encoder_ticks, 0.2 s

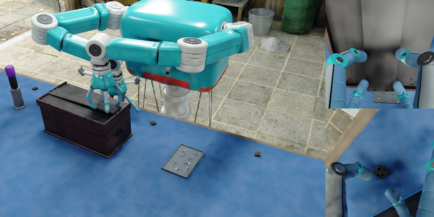R joints 90 48 -94 135 79 -72 107, 290 -136 34, 0 0 -100, 100 0 0, 30, tips 0 -22 111, 95 0 109, 0 22 111, -96 0 109. L joints 103 12 -73 67 -86 93 -61, 463 -69 168, 4 3 -100, -74 -67 -5, 63, tips 0 40 123, 35 0 123, 0 -36 123, -41 0 123. Torso joints 349. Base. Camera 1286 547 837, -75 -36 -56, -43 90 0
3073,2589,983,3584,2950,1229,3263,30,0,-22,111,95,0,109,0,22,111,-96,0,109,3225,2183,1220,2811,1071,3109,1351,63,0,40,123,35,0,123,0,-36,123,-41,0,123,349,0,0,2048

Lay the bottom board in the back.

3073,2589,983,3585,2949,1229,3264,30,0,-22,111,97,0,109,0,21,111,-96,0,109,3220,2171,1224,2779,1085,3118,1324,48,0,34,122,20,0,118,0,-18,117,-20,0,118,349,0,0,2048
